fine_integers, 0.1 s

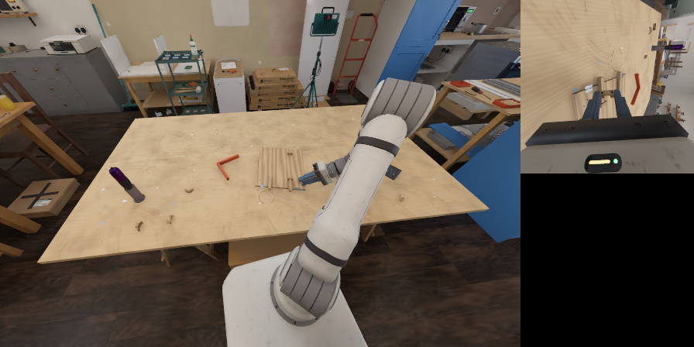R 437 -180 68, 23 78 -57, 12 56 82, 25. Base. Head -14 48. Camera 0 130 675, 65 -17 -74, -25 -97 0
43706,-18011,6836,3248,26402,13641,2503,0,0,0,-2521,8363

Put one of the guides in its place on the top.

46058,-15285,7112,2945,28624,14981,1633,-3,0,-2,-2513,8365
